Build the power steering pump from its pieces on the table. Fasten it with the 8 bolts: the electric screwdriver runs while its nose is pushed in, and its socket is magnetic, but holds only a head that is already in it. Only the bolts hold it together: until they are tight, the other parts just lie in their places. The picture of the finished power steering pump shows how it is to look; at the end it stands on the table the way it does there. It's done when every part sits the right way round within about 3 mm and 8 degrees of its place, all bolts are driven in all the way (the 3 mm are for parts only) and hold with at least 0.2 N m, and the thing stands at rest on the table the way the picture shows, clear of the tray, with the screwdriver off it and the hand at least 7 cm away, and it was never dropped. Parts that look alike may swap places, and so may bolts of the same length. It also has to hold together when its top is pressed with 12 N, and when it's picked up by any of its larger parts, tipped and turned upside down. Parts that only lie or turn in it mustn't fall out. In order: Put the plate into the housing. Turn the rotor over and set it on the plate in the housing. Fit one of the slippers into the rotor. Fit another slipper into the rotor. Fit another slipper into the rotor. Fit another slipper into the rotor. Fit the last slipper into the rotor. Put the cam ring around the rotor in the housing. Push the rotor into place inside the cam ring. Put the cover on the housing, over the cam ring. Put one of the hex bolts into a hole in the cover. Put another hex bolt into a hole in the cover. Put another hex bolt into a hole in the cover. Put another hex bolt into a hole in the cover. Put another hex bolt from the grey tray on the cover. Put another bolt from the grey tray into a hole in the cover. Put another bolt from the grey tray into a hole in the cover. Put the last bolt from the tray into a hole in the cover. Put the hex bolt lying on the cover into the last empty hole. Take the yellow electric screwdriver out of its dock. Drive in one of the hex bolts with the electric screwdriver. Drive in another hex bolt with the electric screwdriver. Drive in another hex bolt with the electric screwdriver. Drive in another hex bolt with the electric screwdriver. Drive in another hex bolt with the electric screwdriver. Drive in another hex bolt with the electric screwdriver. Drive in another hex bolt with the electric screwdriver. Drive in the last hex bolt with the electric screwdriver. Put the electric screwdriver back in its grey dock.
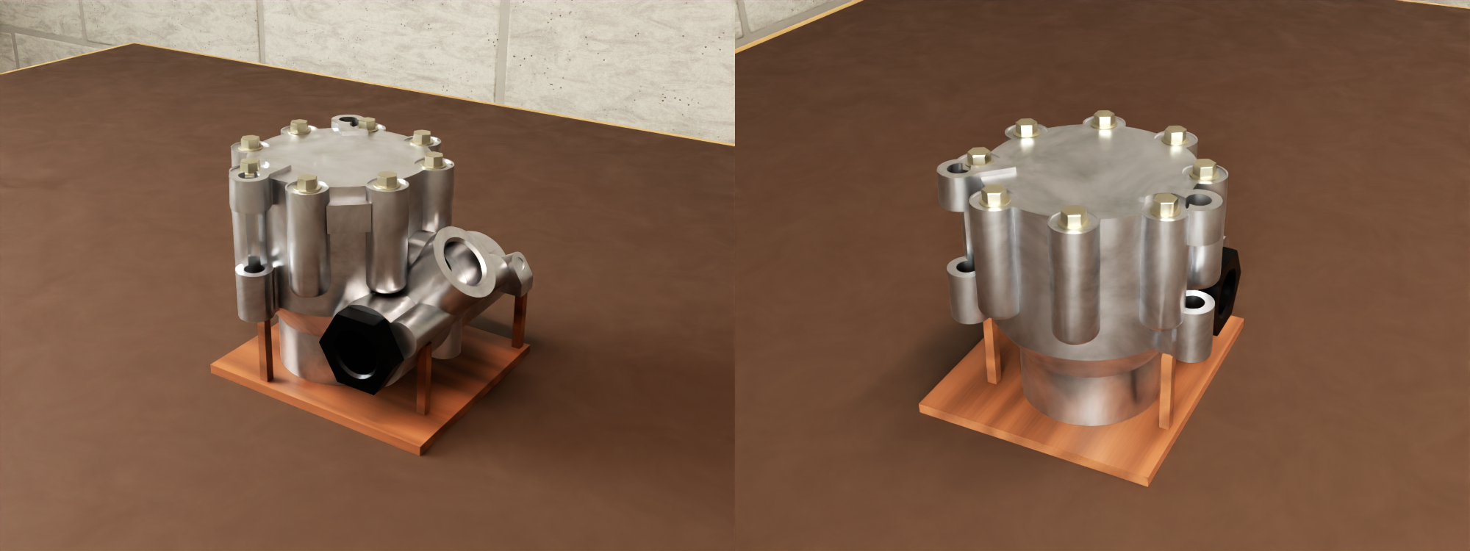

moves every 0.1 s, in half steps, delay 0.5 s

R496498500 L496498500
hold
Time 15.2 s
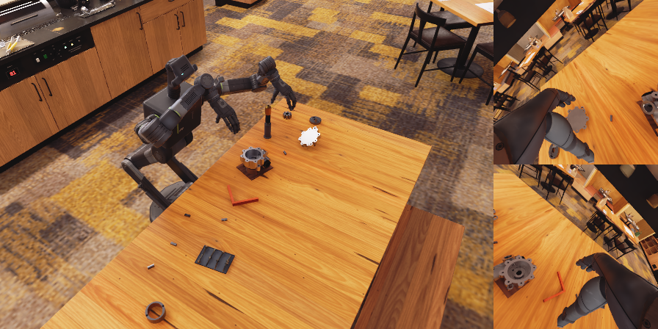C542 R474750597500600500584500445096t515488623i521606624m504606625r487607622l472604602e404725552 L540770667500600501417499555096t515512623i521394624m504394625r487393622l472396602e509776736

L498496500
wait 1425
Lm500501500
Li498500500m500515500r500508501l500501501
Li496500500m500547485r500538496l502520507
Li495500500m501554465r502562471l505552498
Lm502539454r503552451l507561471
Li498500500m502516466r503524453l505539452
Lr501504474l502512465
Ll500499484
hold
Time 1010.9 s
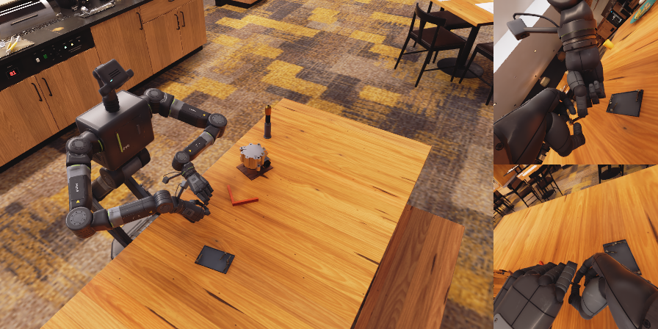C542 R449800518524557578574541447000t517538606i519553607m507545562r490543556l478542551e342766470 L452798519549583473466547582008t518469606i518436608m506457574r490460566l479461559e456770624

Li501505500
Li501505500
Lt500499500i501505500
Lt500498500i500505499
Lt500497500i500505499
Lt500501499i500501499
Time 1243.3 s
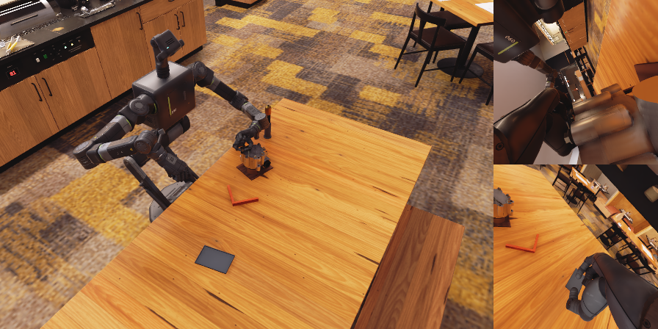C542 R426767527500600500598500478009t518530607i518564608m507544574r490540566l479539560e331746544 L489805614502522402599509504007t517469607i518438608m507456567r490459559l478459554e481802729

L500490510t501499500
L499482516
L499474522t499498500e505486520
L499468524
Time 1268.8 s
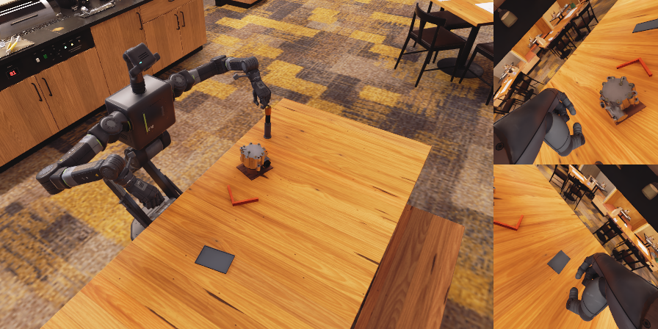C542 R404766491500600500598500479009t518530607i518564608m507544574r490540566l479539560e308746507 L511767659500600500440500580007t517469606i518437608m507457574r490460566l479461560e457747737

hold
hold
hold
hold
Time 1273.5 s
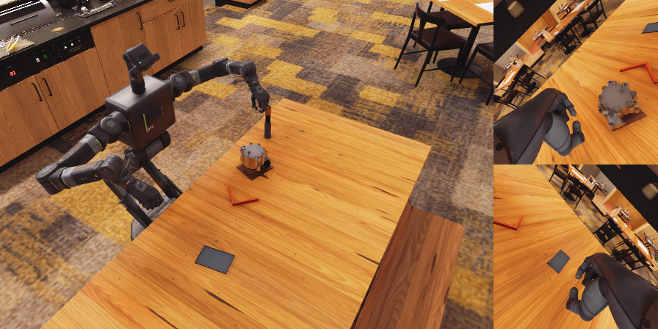C542 R403767490500600500598500478009t518530607i518564608m507544574r490540566l479539560e308746507 L508772649497600498428499570001t518465604i519441606m507457571r491460563l479461557e462752732

L477538425494460510500l500500501
L475540427494460510500m500499502
L477546431494462508500
L481558445496472506500
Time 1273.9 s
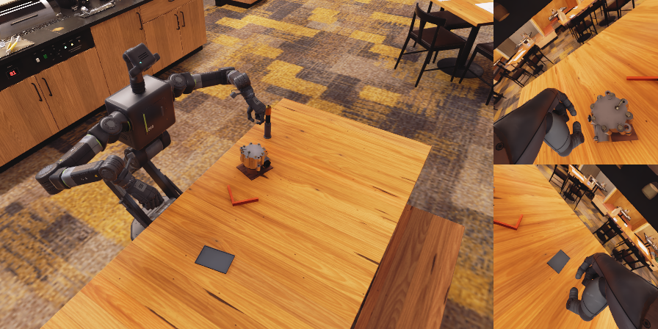C542 R403767490500600500598500478009t518530607i518564608m507544574r490540566l479539560e308746507 L504780634491599492413496549004t517467607i518439608m507457572r491460565l479461558e469761720

L484564461498484504500
L487560479500492502500
L492546492e494516498
L496526500
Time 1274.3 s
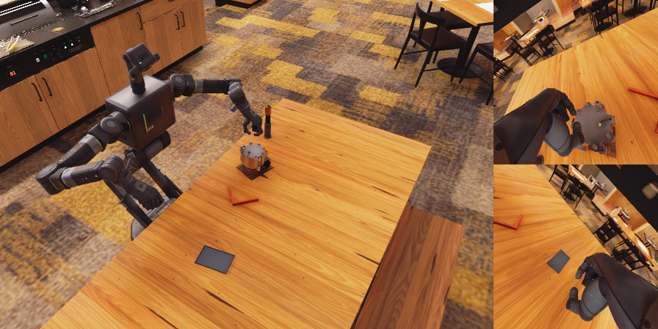C542 R403767490500600500598500478009t518530607i518564608m507544574r490540566l479539560e308746507 L500788619488598485403491524005t517468607i518439608m506457574r490460566l479461560e475769704

L500508502
hold
hold
hold
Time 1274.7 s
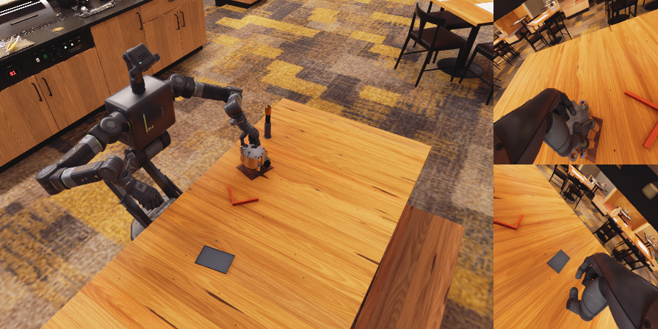C542 R403767490500600500598500478009t518530607i518564608m507544574r490540566l479539560e308746507 L497800611487598482401489513005t517468607i518439608m506456575r490460566l479461560e474776699

hold
hold
hold
hold
hold
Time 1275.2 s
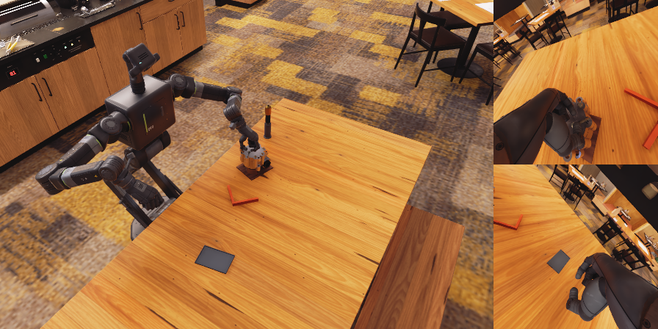C542 R403767490500600500598500478009t518530607i518564608m507544574r490540566l479539560e308746507 L496802611487598482401489513005t517468607i518439608m506456575r490460566l479461560e474776699

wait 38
L500504502
L500516502500502500500
L500524504
L500526504498502500500
L498524502
L498518500
L500512500
hold
Lt500495500i500505500
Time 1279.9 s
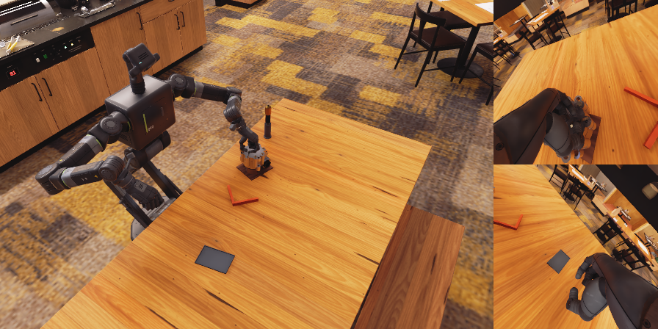C542 R403767490500600500598500478009t518530607i518564608m507544574r490540566l479539560e308746507 L496805611487598483402489514005t517468607i518439608m506456575r490460566l479461560e473777701

L498502502
L500504502i501505500
Li501505500
L500502502i500505500
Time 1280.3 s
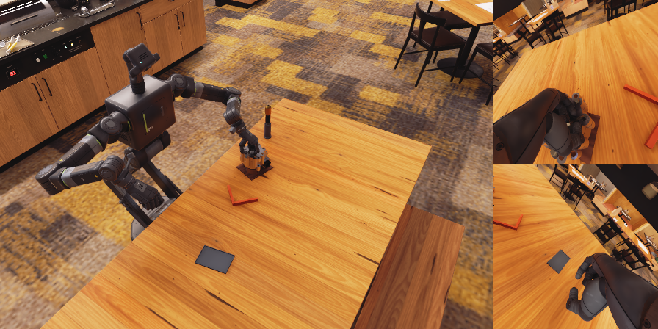C542 R403767490500600500598500478009t518530607i518564608m507544574r490540566l479539560e308746507 L496809611487598482402490514005t517468607i518439608m506456575r490460566l479461560e472778701

Lt501502499i499500500
Lt501499498i500501499m500500498r500499499l500500499
L500502502t501497497i501502498m500500497r500500497l500500497
Lm500500497l501500497
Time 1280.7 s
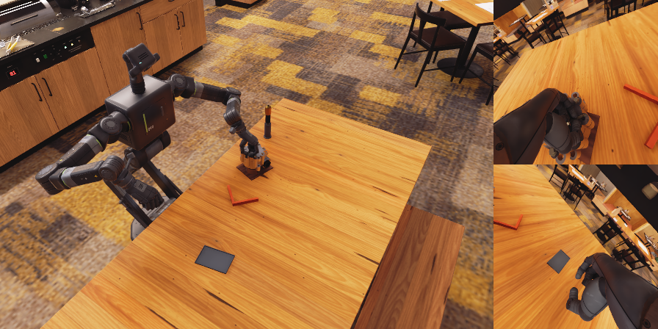C542 R403767490500600500598500478009t518530607i518564608m507544574r490540566l479539560e308746507 L496809611487598482402490514000t517463607i519444608m507456575r490460566l479461560e472778701

Lt500496499i500503499m500500497r500500497
Li500503499m500500497r500500497l501499498
Lm500500497l501500498
Lm500500497r500500497l500500498
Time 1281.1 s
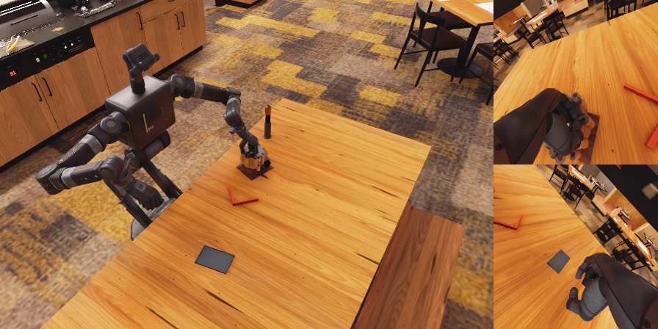C542 R403767490500600500598500478009t518530607i518564608m507544574r490540566l479539560e308746507 L496809611487598482402490514000t518464606i519446607m507456573r490460566l479461559e472778701

Li500504499m500500497l500500498
Lm500500497r500499497l500500498
Lm500500497l500499498
L500502502i501504498m500500497r500499498l500499498
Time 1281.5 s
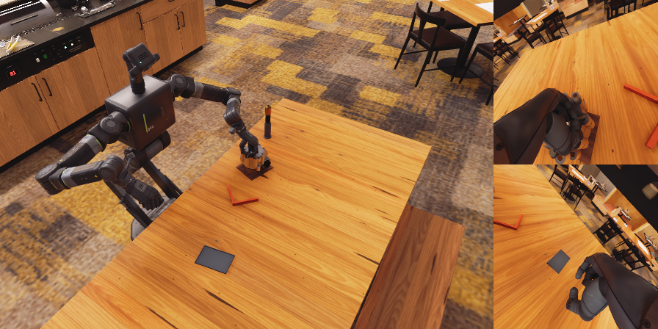C542 R403767490500600500598500478009t518530607i518564608m507544574r490540566l479539560e308746507 L496809611487598482402490514000t518463606i519447607m507456569r490460562l479460556e472778701

Lm500499498r500499498
Lt500496498l500499499
Lr500499499
Lr500498499
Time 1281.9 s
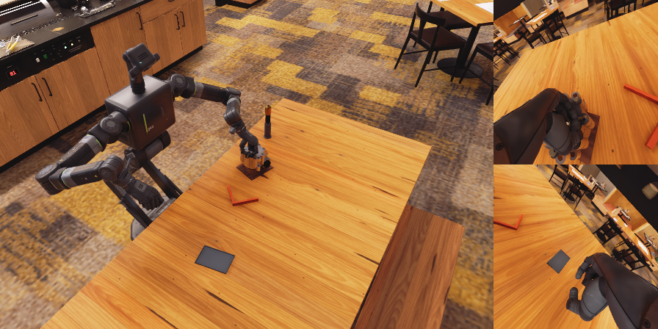C542 R403767490500600500598500478009t518530607i518564608m507544574r490540566l479539560e308746507 L496809611487598482402490514000t518463606i519447607m507456566r490460559l479460553e472778701

hold
hold
hold
hold
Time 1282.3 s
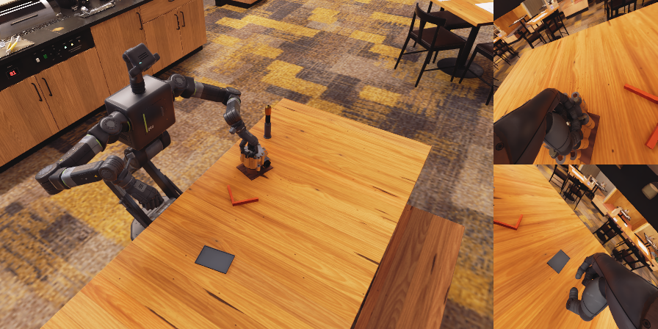C542 R403767490500600500598500478009t518530607i518564608m507544574r490540566l479539560e308746507 L496809611487598482402490514000t518463606i519448607m507455563r490457556l478458551e472778701

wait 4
L500498502
L500496502
L500488502
L500480500
L500472500t501496499
L500466502
L500458502
L500450500i501505497
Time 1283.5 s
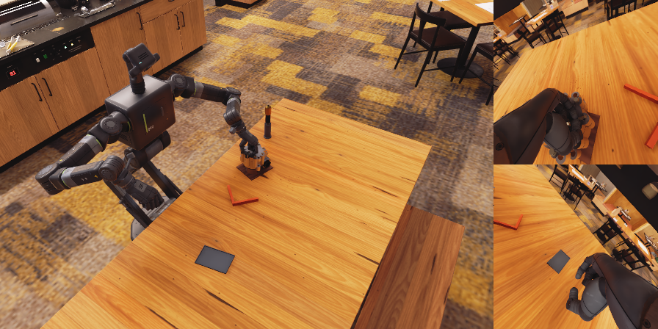C542 R403767490500600500598500478009t518530607i518564608m507544574r490540566l479539560e308746507 L496809611487598482402489514000t517463606i519447607m507455563r490457556l478458551e472778701

L500448500500506498500
L502450498500514492500
L502448498503524488500
L500442496503530484500
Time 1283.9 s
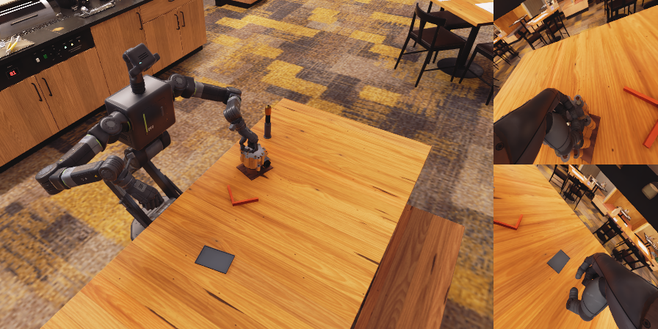C542 R403767490500600500598500478009t518530607i518564608m507544574r490540566l479539560e308746507 L496802611487597482402490514000t518463606i519447608m507455563r490457556l478458551e473776700

L498434494501532482500e510466506
L498432494501534480500
L498432498501534480500
L498436500501534480500
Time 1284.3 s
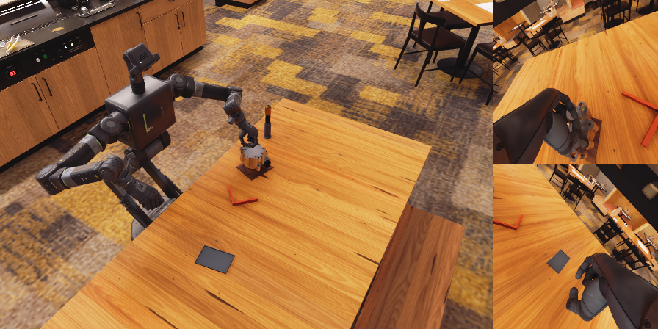C542 R403767490500600500598500478009t518530607i518564608m507544574r490540566l479539560e308746507 L496793611490598484403494523000t518463606i520447608m507455563r490457556l478458551e475772699

L498446498499534480500
L498460498501534480500
L498474500501536478500
L496488500501536478500
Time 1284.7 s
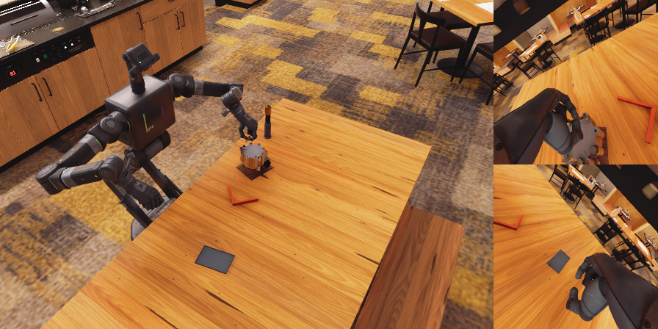C542 R403767490500600500598500478009t518530607i518564608m507544574r490540566l479539560e308745507 L496780609499599486410506544000t518463606i520448608m507455563r490457556l478458551e477766700

L496498500501534480500
L498500500501534480500
L498500500501534480500
L498500500501536480500
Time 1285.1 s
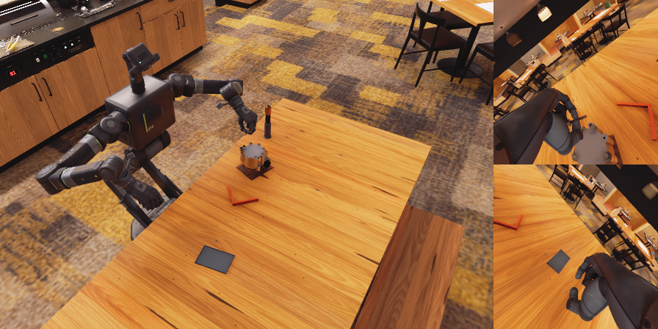C542 R403767490500600500598500478009t518530607i518564608m507544574r490540566l479539560e308745507 L496771609510598486425517564000t518463606i520448608m507455563r490457556l478458551e477763703

L498500498501534480500
L498500498501534480500
L498500498501534480500
L498500498501536480500
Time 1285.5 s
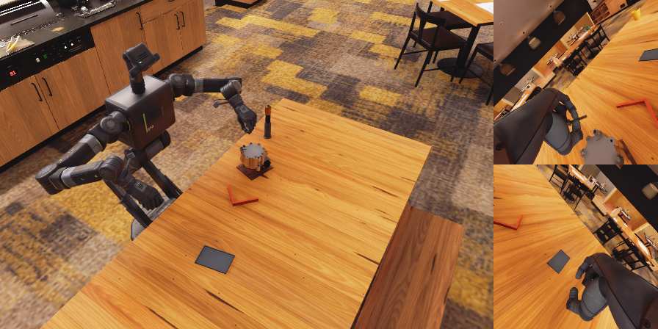C542 R403767490500600500598500478009t518530607i518564608m507544574r490540566l479539560e308745507 L496771609521596483445525579000t518463606i520448608m507455563r490457556l478458551e475763709

L500500498501536480500
L500500500501534480500
L500500500501534480500
L498500500501534480500
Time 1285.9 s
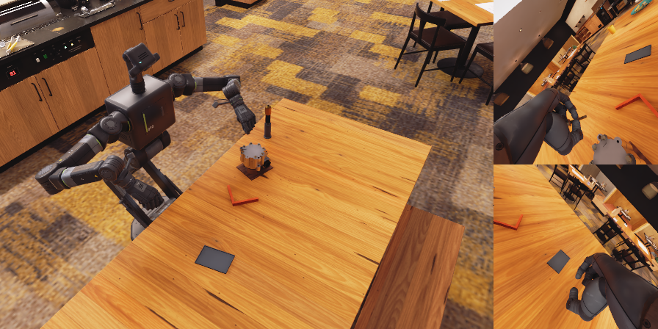C542 R403767490500600500598500478009t518530607i518564608m507544574r490540566l479539560e308745507 L496771608529593479469530590000t518463606i520448608m507455563r490457556l478458551e473762713

L498500498501536480500
L498500498501536480500
L500500498501536480500
L500502500501534480500
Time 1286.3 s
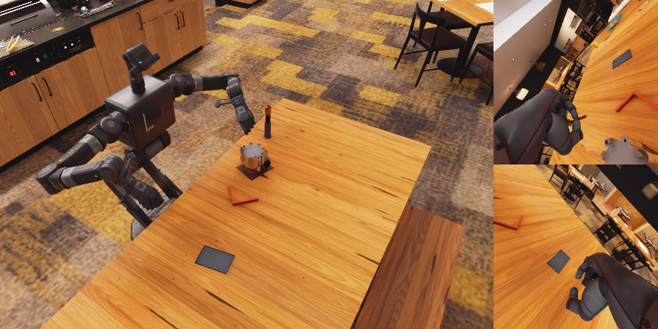C542 R403767490500600500598500478009t518530607i518564608m507544574r490540566l479539560e308745507 L496771607536589472496532595000t518463606i520448608m507455563r490457556l478458551e471762717

L500500500501534480500
L500502500501534480500
L500506498501536480500e502502496
L502514498501536478500
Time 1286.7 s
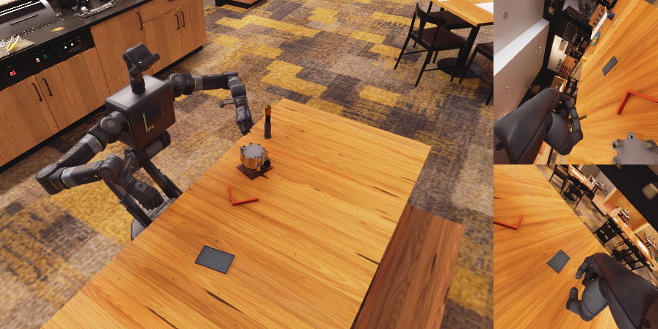C542 R403767490500600500598500478009t518530607i518564608m507544574r490540566l479539560e308745507 L496772606540584463523530593000t518463606i520448608m507455563r490457556l478458551e470761718

L502526500501536478500
L500542500501536480500
L500554500503534480500
L500560498503534478500
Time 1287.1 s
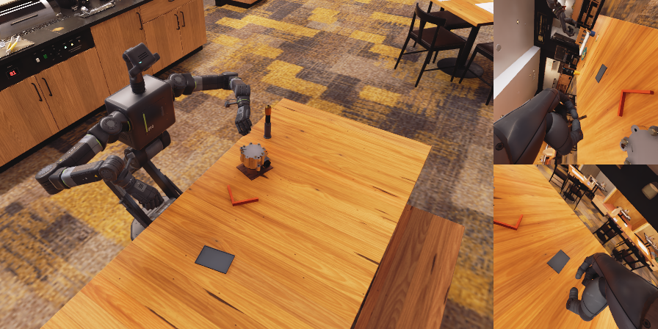C542 R403767490500600500598500478009t518530607i518564608m507544574r490540566l479539560e308745507 L496772606541578454547525585000t518463606i520448608m507455563r490457556l478458551e470762718

L500564498503536478500
L502564498501536480500
L502562498501532482500
L502560498501528484500
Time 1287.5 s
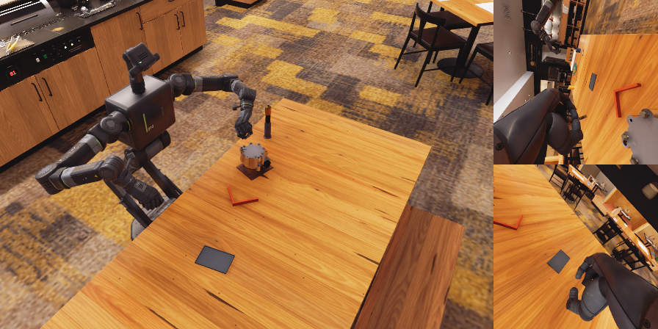C542 R403767490500600500598500478009t518530607i518564608m507544574r490540566l479539560e308745507 L496779605540573445569516571000t518463606i520448608m507455563r490457556l478458551e470766716

L500556500503518488500
L500550500
L500534500500502498500
hold
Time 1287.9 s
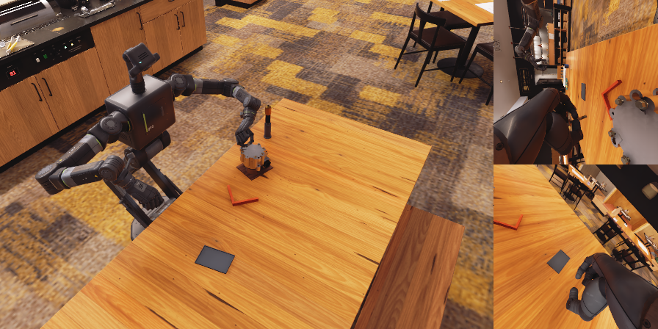C542 R403767490500600500598500478009t518530607i518564608m507544574r490540566l479539560e308745507 L496792604536568436585504553000t518463606i520448608m507455563r490457556l478458551e470772713

hold
L500498502
hold
hold
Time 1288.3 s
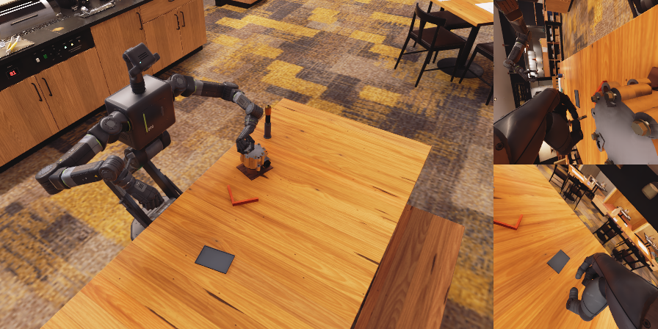C542 R403767490500600500598500478009t518530607i518564608m507544574r490540566l479539560e308745507 L496802603534567434589499546000t518463606i520448608m507455563r490457556l478458551e469776711

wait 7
Lt501496499
hold
hold
hold
Lt501496498
hold
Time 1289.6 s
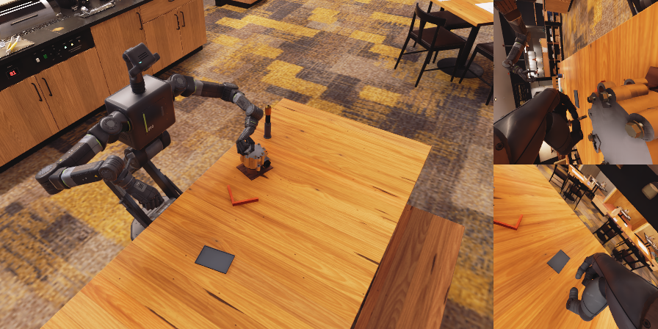C542 R403767490500600500598500478009t518530607i518564608m507544574r490540566l479539560e308745507 L496802604534567434589499546000t518463606i520448608m507455563r490457556l478458551e469776711

hold
hold
hold
hold
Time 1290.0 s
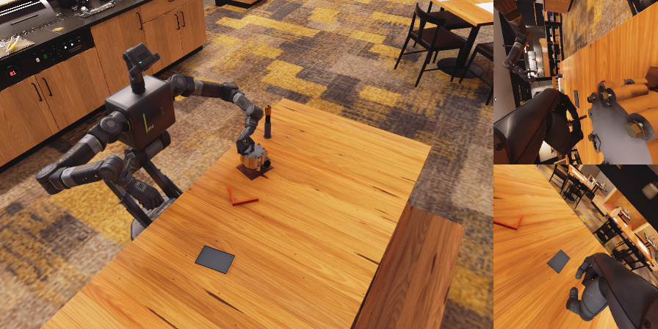C542 R403767490500600500598500478009t518530607i518564608m507544574r490540566l479539560e308745507 L496802604534567434589499546000t518463607i520447608m507455563r490457556l478458551e469776711

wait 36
L500502502494502502500e498498506
L502506506486502505500
L502508506484502505500
L500506504490502504500
L500504502
L500504502
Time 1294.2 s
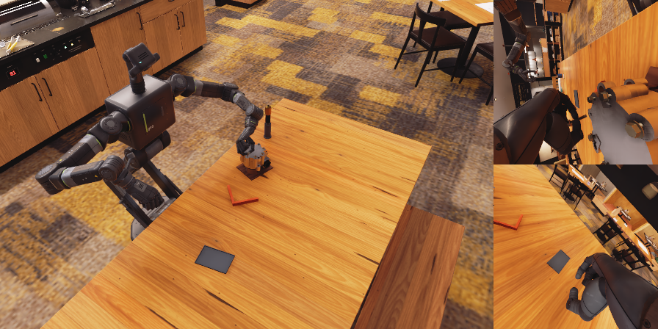C542 R403767490500600500598500478009t518530607i518564608m507544574r490540566l479539560e308745507 L496802604534567434589500545000t518463607i520447608m507455563r490457556l478458551e469776711

L500504500
L500502498
L502502498
L502500498
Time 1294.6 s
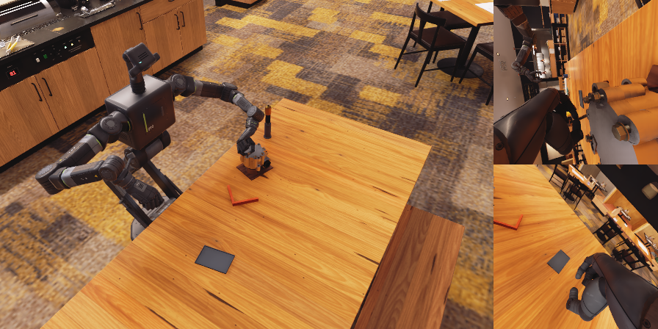C542 R403767490500600500598500478009t518530607i518564608m507544574r490540566l479539560e308745507 L496803604531562428590506544000t518463607i520447608m507455563r490457556l478458551e467778713

hold
L500500500
hold
hold
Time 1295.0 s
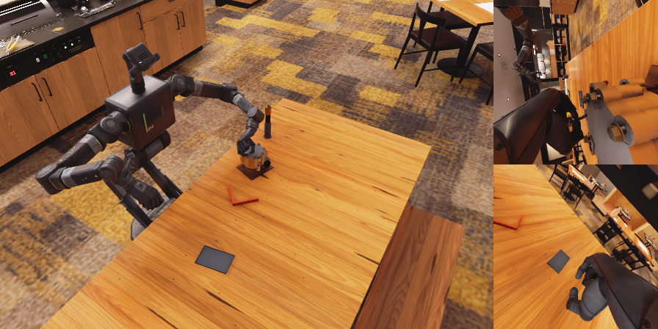C542 R403767490500600500598500478009t518530607i518564608m507544574r490540566l479539560e308745507 L497804604531562428590506544000t518463607i520447608m507455563r490457556l478458551e467778712

hold
Lt500497499
hold
hold
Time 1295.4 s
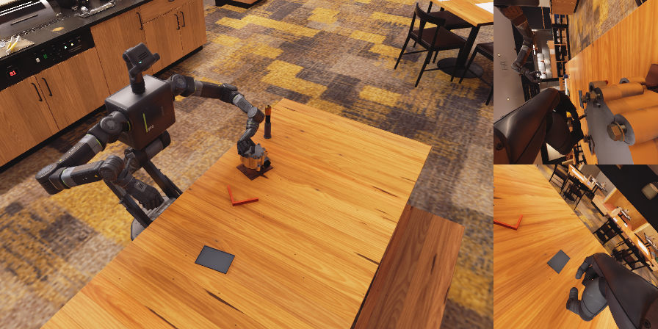C542 R403767490500600500598500478009t518530607i518564608m507544574r490540566l479539560e308745507 L497804603531562428590506544000t519463606i520447608m507455563r490457556l478458551e467778712

hold
hold
hold
hold
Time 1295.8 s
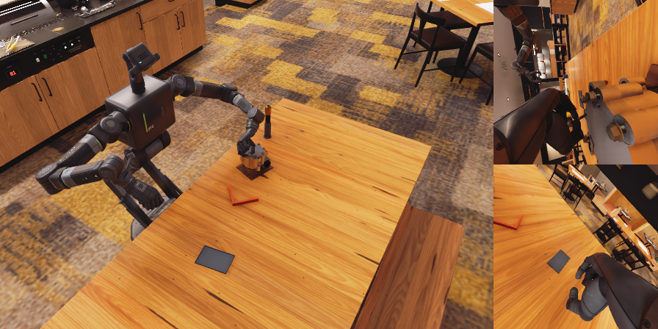C542 R403767490500600500598500478009t518530607i518564608m507544574r490540566l479539560e308745507 L497805603531562428590506544000t518463607i520447608m507455563r490457556l478458551e467778712

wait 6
L500498502496500498500
L498500504488500495500
L496500506480500491500
L496498508473500487500
L496498508469500485500
L496500508467500484500
L494502508469500485500
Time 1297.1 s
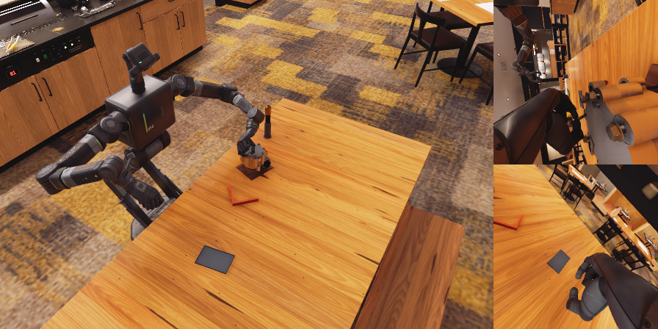C542 R403767490500600500598500478009t518530607i518564608m507544574r490540566l479539560e308745507 L497804603532561427590506544000t518463607i520447608m507455563r490457556l478458551e466779713

L496502508471500485500
L496504508475500487500
L498506508480500491500e468540499
L498506506488500493500
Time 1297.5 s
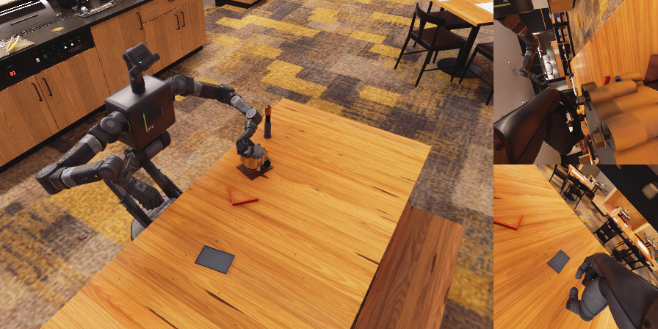C542 R403767490500600500598500478009t518530607i518564608m507544574r490540566l479539560e308745507 L496804604536544418590506543000t518463607i520447608m507455563r490457556l478458551e460784717

L498508502
L500506500
L500508502e490512494
L500508502
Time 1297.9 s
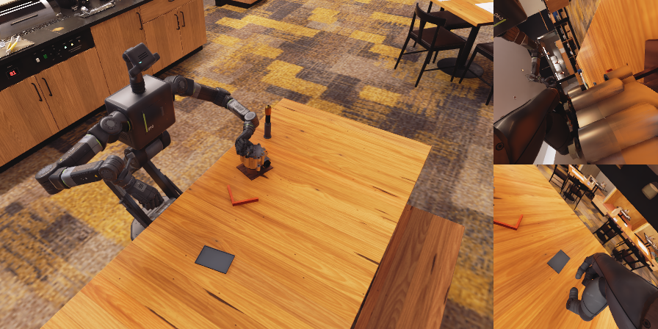C542 R403767490500600500598500478009t518530607i518564608m507544574r490540566l479539560e308745507 L495804606539524411591505542000t518463607i520448608m507455563r490457556l478458551e453791718

hold
L500498500
Lt500496498i500506496
hold
